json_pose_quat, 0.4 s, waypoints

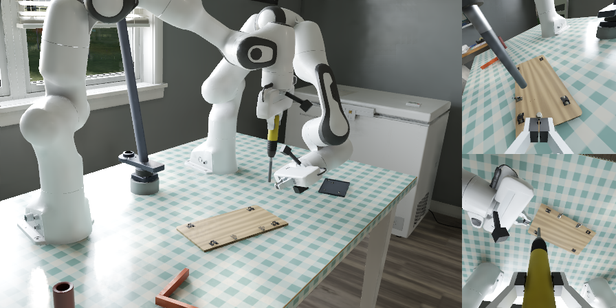R 438 102 308, 1 1 -100, 17 -99 -1, 29. L 451 152 99, -39 -85 -36, -81 50 -30, 2. Camera 1085 -1031 635, -55 78 -31, 81 59 5
{"right": {"position": [0.438, 0.102, 0.308], "rotation": [0.004, -0.996, -0.085, -0.006], "gripper": 0.029}, "left": {"position": [0.451, 0.152, 0.099], "rotation": [0.421, 0.327, -0.758, 0.376], "gripper": 0.002}}

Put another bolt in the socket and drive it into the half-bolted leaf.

{"right": {"rotation": [0.004, -0.997, -0.082, -0.006], "gripper": 0.000}, "left": {"position": [0.446, 0.130, 0.100], "rotation": [0.492, 0.405, -0.692, 0.340], "gripper": 0.000}}
